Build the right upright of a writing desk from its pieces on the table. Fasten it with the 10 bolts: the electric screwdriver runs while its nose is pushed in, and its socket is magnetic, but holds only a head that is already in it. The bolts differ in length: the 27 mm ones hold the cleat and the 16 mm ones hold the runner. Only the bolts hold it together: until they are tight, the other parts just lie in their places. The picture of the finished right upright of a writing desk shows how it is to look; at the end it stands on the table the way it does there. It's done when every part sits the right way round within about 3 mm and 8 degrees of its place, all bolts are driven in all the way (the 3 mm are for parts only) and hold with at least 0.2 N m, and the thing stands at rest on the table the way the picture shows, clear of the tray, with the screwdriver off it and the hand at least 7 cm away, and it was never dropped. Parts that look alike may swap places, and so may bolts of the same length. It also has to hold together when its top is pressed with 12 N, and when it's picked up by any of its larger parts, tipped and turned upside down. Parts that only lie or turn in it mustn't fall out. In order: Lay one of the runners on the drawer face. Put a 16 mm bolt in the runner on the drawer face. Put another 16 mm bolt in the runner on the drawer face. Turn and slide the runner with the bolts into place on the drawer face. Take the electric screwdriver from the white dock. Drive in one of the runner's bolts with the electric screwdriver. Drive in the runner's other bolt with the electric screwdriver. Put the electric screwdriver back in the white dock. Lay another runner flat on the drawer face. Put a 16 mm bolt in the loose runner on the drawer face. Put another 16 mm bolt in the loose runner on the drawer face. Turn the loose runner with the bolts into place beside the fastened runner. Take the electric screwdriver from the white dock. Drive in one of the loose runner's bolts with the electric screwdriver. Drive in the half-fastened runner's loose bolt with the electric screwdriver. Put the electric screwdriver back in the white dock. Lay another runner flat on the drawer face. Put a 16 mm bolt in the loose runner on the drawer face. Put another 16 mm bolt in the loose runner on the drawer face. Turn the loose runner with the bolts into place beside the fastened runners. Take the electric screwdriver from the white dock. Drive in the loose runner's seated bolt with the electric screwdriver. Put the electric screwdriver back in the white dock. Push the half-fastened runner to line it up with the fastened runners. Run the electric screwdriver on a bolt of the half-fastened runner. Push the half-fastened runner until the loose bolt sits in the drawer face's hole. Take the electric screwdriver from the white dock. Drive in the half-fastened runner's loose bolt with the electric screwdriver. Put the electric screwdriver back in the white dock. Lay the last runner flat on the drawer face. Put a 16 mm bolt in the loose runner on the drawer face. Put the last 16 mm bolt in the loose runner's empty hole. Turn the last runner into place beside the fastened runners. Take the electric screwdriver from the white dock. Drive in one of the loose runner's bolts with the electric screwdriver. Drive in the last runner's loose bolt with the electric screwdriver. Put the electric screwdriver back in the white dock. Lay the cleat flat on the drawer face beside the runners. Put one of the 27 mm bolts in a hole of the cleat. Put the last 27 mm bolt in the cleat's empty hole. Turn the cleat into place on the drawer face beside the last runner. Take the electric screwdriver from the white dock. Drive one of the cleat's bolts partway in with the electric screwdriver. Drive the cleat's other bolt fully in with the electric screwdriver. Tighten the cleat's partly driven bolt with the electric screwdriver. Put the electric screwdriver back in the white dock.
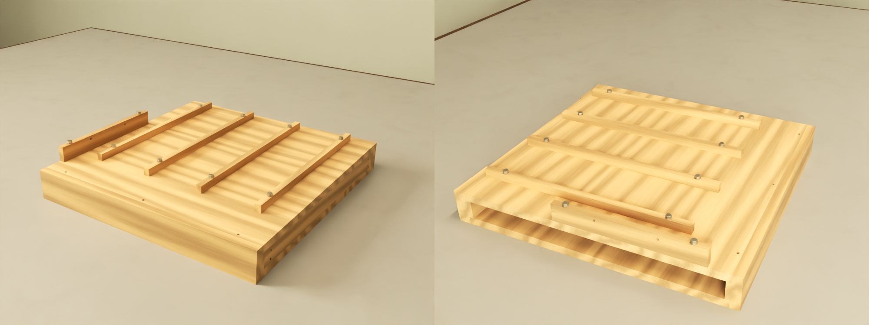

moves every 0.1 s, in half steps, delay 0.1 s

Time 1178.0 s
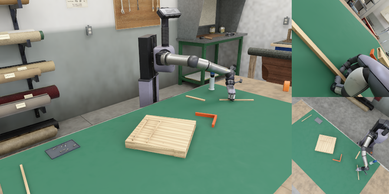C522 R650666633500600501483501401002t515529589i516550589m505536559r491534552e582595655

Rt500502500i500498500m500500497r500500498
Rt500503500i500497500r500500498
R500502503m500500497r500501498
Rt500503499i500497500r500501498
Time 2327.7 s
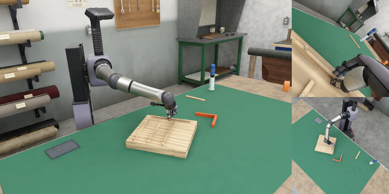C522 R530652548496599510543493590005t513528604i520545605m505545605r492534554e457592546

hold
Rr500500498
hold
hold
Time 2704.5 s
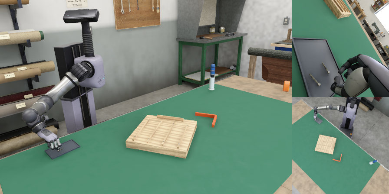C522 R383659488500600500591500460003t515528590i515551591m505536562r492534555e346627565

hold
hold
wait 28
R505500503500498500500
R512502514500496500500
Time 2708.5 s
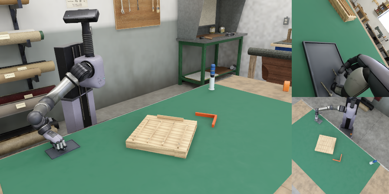C522 R387664493500600500594500465003t515528590i515551591m505536562r492534555e345631569

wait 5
R502500502
hold
R500502502
hold
R500502502t500502500i500498500
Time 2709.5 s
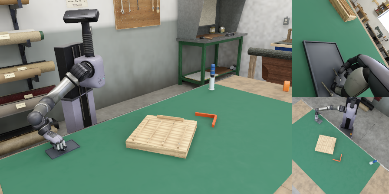C522 R387664493500600500594500465003t515528590i515551591m505536562r492534555e345631569

Rt500503499i500498499
R502502502t500506498i501496498m500500498r500500498
Rt500507497i501495497m500500497
Ri501496498r500500498
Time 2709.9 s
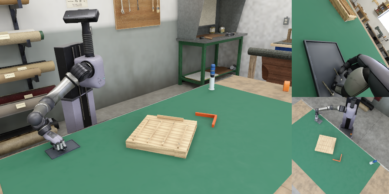C522 R386665493500600500594500465000t515531590i515549591m505536562r492534555e345631569

R502500500i500497499m500500497r500500498
R502502500m500500497r500500498
Rt500503499i500497499r500500498
Rm500500497r500500498
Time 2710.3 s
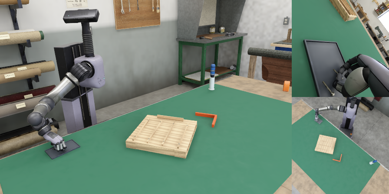C522 R386665493500600500594500465000t515535588i516546590m506536558r492534552e345631569

Rr500500498
Rt501503499i501496499m500500498r500500498
Rm500500498r500501498
Rm500501498r500501498
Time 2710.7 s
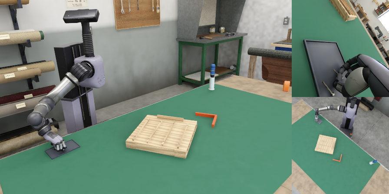C522 R387665492500600500594500465000t515535588i516546590m506537555r492534549e345631569

hold
Rt500504499r500501499
Rr500501499
hold
Ri500496498
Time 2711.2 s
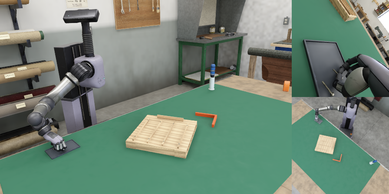C522 R387665492500600500594500465000t515535589i516546590m506537553r492536547e346631569

hold
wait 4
Rt501503499e425306471
hold
hold
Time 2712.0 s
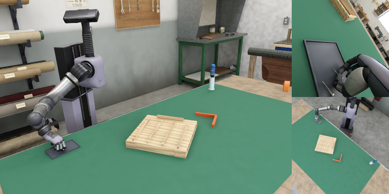C522 R386665492500600499594499466000t515535589i516546590m506537553r492536547e344629569

Rt500504498i501495497
R505506505502504502500
hold
hold
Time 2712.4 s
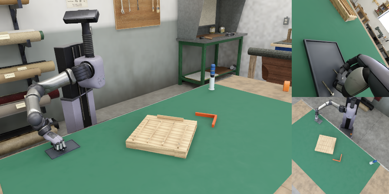C522 R387665492500600500594500466000t515535589i516546590m506537553r492536547e336607565

Rt500502500i500497499
Rm500500502r500499502
hold
hold
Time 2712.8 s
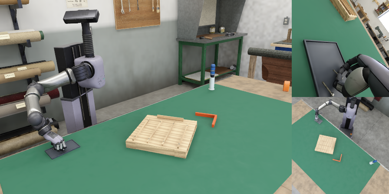C522 R387665493500600499594500465000t514535589i516546591m506537554r492536548e336606565

Rt501502500
R500500502t501501500
R500496502i501498498
R500490502i500498499m500500501
R500482502t500500501r500500501
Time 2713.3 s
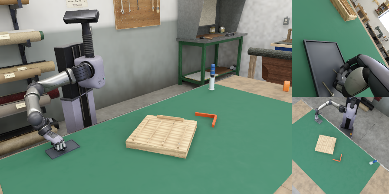C522 R387665493500600500594500465000t515535589i516546591m506537555r492535549e336606565

R502474502
R502470502i500499499m500500501
R502474502t500502499m500499502r500499501
hold
